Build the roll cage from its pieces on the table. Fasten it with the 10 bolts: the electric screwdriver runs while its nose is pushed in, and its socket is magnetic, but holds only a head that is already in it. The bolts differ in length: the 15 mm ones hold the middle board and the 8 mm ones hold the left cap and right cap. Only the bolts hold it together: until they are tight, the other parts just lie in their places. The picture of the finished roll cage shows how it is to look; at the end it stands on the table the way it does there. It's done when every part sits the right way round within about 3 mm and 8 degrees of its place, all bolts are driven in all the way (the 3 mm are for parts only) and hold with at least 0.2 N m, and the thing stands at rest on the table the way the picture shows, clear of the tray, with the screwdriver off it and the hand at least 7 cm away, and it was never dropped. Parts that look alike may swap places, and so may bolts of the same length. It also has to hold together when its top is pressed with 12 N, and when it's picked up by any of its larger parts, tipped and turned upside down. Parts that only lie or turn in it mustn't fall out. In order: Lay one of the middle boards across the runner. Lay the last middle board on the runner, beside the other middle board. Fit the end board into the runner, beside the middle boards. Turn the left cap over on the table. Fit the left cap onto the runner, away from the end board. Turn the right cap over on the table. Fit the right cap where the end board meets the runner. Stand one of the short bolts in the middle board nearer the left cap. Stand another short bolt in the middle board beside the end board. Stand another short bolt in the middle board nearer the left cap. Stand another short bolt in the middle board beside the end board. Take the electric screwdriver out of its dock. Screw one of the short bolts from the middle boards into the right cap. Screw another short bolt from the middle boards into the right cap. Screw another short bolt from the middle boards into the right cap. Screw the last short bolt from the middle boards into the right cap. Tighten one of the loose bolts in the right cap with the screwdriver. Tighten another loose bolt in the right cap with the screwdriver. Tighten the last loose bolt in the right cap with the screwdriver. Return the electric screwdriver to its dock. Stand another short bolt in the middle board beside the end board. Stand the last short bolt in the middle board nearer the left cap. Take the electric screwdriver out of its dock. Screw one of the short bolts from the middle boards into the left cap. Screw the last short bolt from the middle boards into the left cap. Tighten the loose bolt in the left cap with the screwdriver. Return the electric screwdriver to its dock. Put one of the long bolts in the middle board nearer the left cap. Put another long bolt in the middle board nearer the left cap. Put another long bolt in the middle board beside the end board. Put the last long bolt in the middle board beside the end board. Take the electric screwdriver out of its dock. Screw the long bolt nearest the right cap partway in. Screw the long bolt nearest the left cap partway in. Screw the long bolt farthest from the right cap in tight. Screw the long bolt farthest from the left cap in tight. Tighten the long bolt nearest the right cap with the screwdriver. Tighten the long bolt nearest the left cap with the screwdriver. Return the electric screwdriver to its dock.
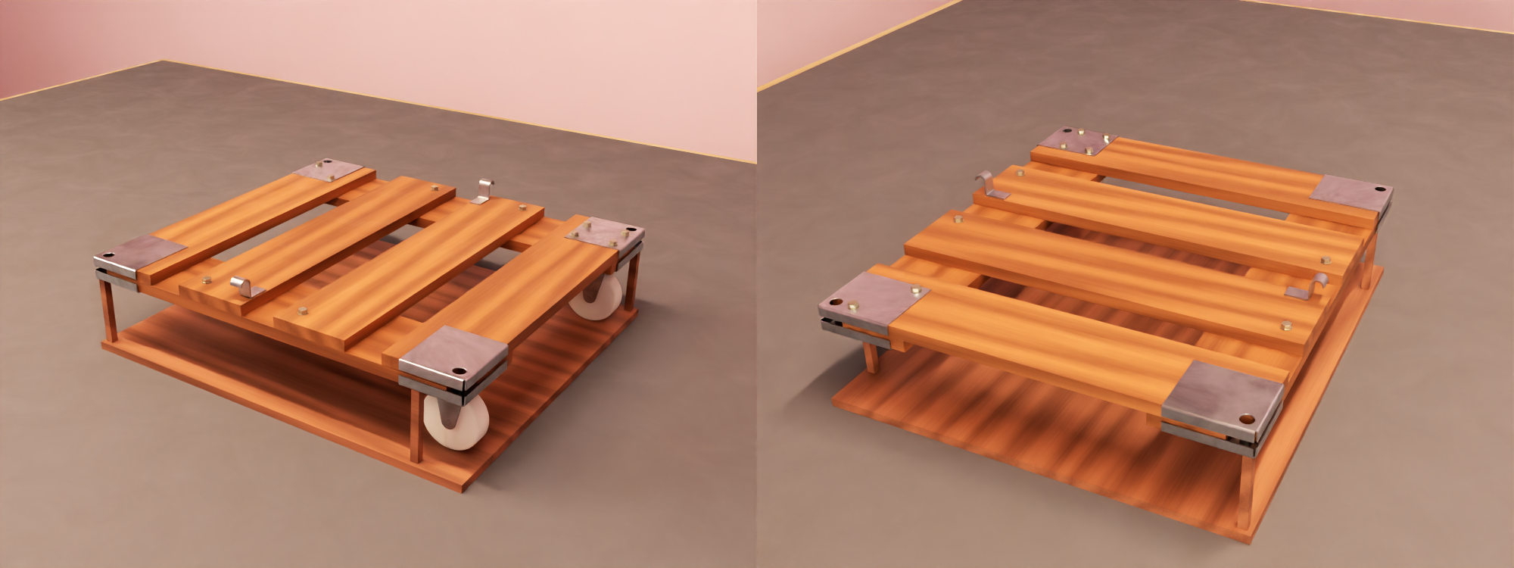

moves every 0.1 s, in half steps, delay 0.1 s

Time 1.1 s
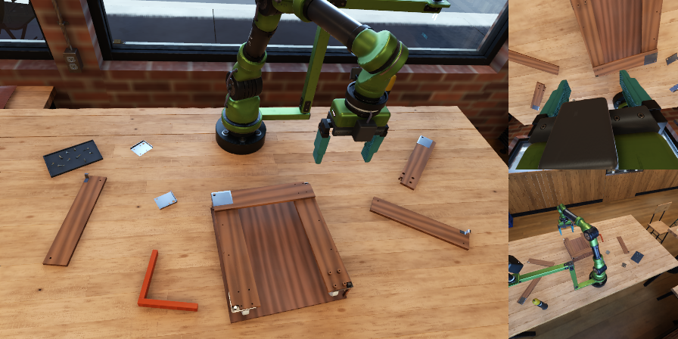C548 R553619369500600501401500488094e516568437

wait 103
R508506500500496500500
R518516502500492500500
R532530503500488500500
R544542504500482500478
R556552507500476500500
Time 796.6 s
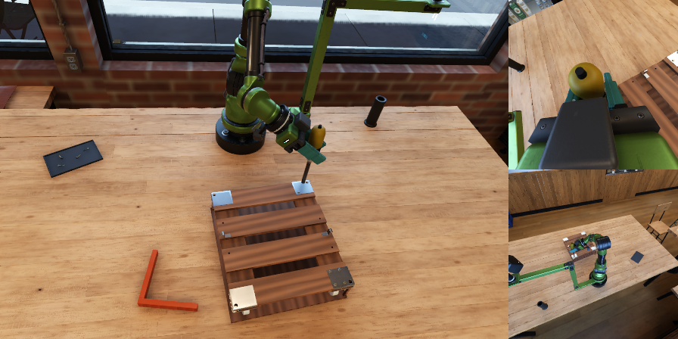C548 R553645397581558490486503401040e506563464

hold
hold
hold
R500500500
R500498500
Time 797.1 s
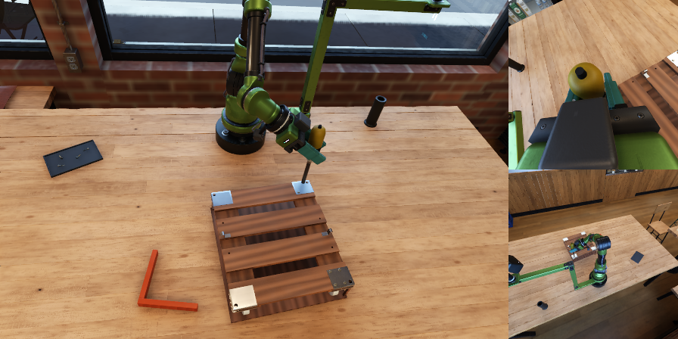C548 R553645397581558490486503401040e506563464

R500496500
hold
R500498500
hold
hold
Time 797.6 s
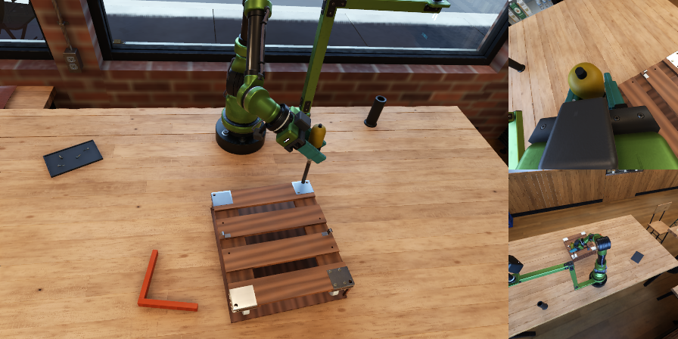C548 R553644398581558490486502401040e506563465

hold
hold
hold
hold
hold
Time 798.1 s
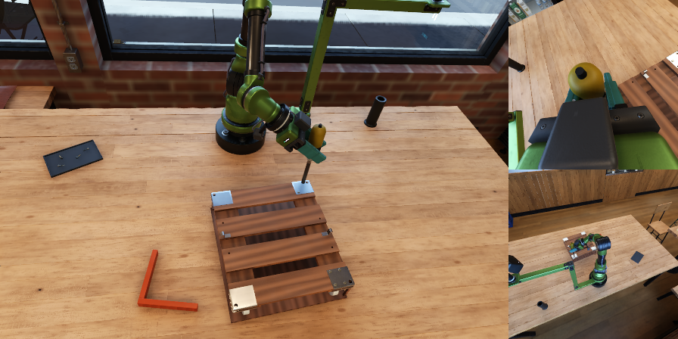C548 R553644397581558490486502401040e506563465

hold
hold
hold
hold
hold
hold
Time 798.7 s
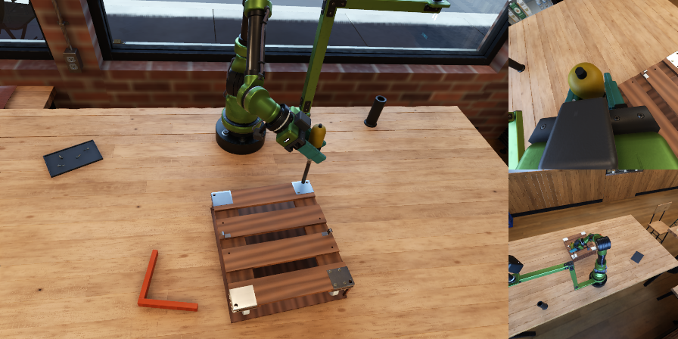C548 R553644397581558490486503401040e506563465

hold
R500500500
R500502502
R500504502
R500506502
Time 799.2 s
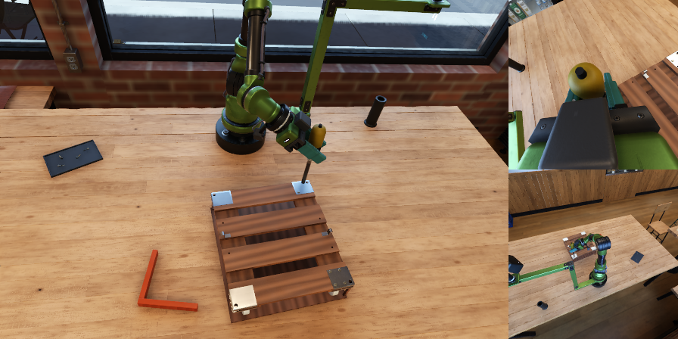C548 R553644397581558490486502401040e506563465

R500508502
R500510502
hold
R500508502
R500508502
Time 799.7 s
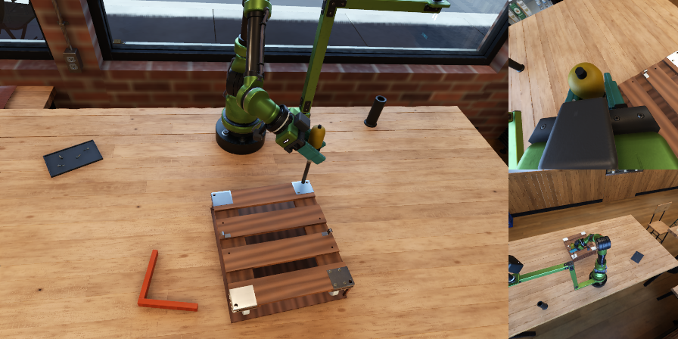C548 R553645398581558490486502401040e506563464

hold
R500508502
hold
R500508502
hold
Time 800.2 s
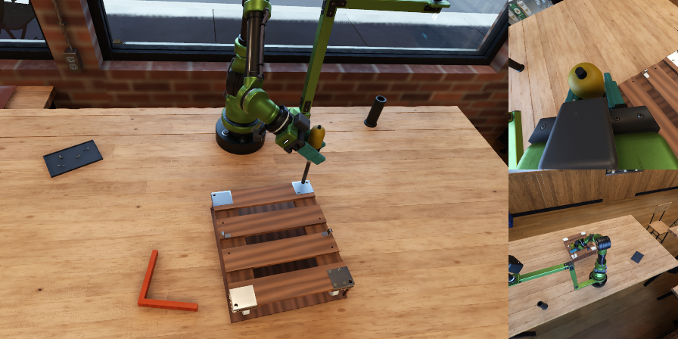C548 R553645398581558490486502401040e506563464

R500508502
hold
hold
hold
hold
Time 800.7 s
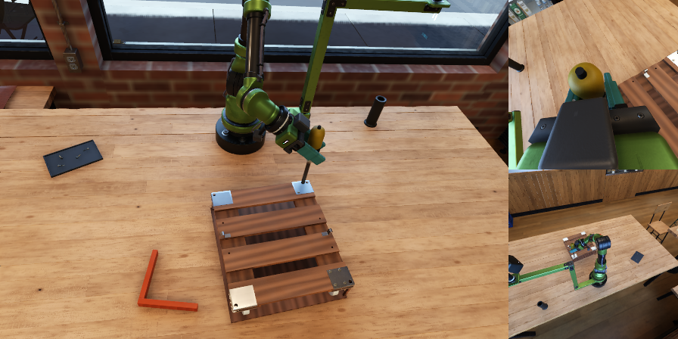C548 R553645398581558490486502401040e506563464

hold
R500506500500500500500
hold
hold
hold
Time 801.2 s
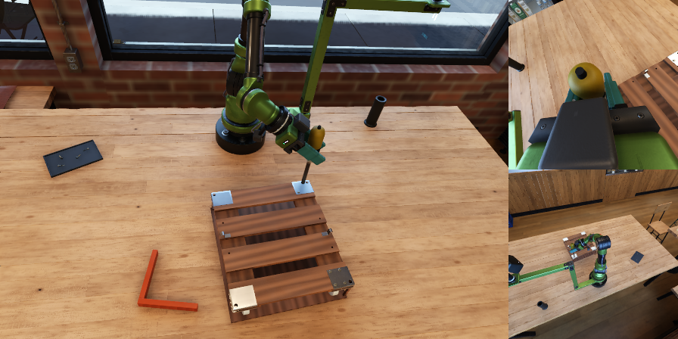C548 R553645398581558490486502401040e506563463

hold
hold
hold
hold
hold
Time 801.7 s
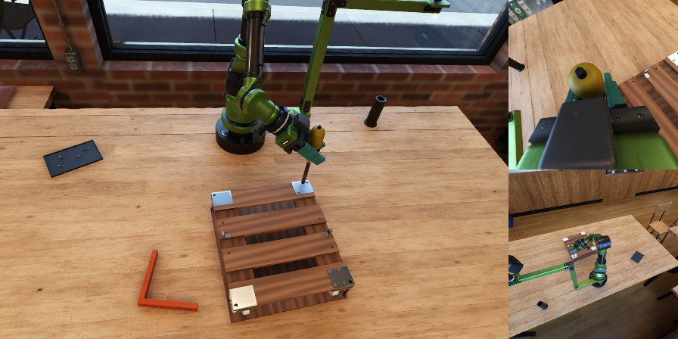C548 R553645398581558490486503401040e506563463

hold
hold
hold
hold
hold
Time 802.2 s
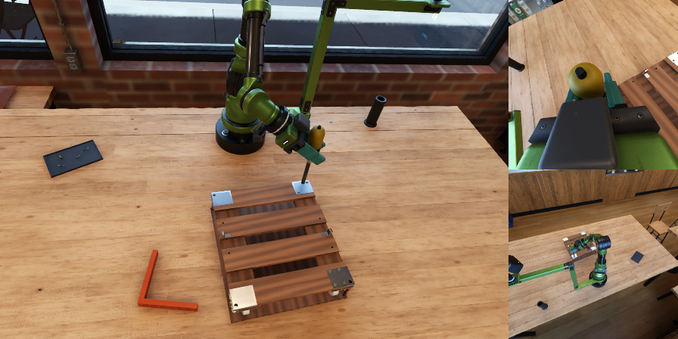C548 R553645398581558490486503401040e506563463

hold
hold
R500502502500498500500
R500498502500496500500
R500498502500492502500
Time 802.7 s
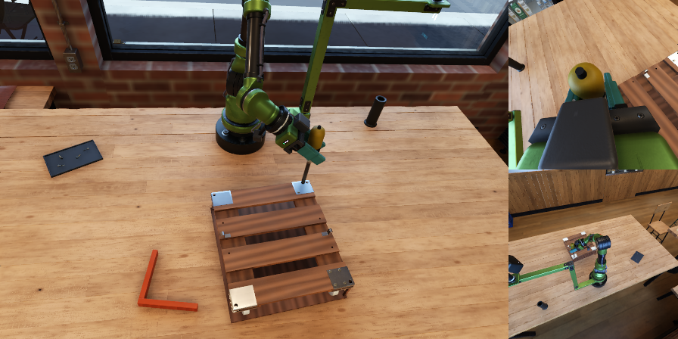C548 R553645398581558490487503401040e506563463

R500498502500492502500
R500496502500494500500
R500492502
R500488500
R500490500
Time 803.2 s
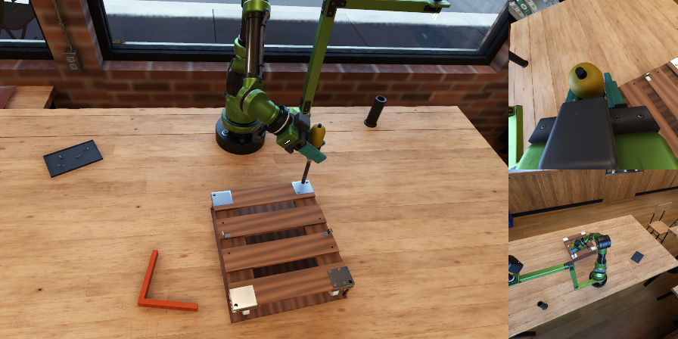C548 R553644398581558495492502400040e506563462

hold
hold
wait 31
R498496498
R497492493
R494488482500502500500
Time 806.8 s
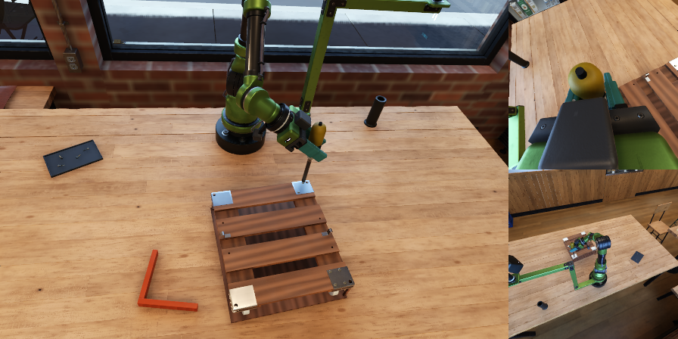C548 R553643398581558495492502400040e506563463

R489486469500506500500
R484488463500508500500
R483494465500508500500
R487500475
R492502488
